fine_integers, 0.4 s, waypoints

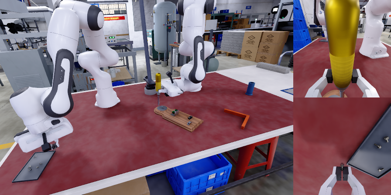R 480 -615 42, 0 13 -99, 25 -96 -12, 3. L 287 -28 149, 0 -100 1, -100 0 0, 33. Camera 1099 -320 519, -87 22 -44, 28 96 -6
47982,-61452,4224,-29919,-3788,-316,265,28715,-2792,14896,11984,-12011,12143,3348

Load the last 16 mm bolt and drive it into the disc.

47669,-51842,5543,-25860,-7386,-1800,541,28902,-2856,15911,11985,-12016,12146,0
